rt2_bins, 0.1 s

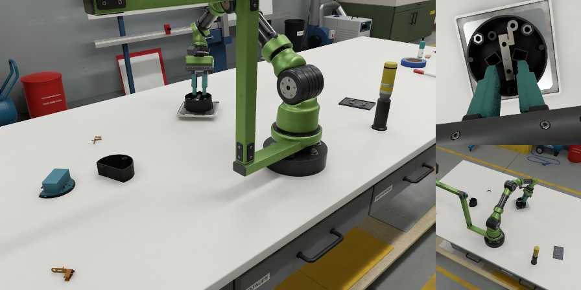R 468 -44 831, -25 26 -94, 72 70 0, 24. Camera -573 751 1269, 69 -58 -44, -65 -76 -2

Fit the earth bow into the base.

0 129 128 128 128 128 128 190
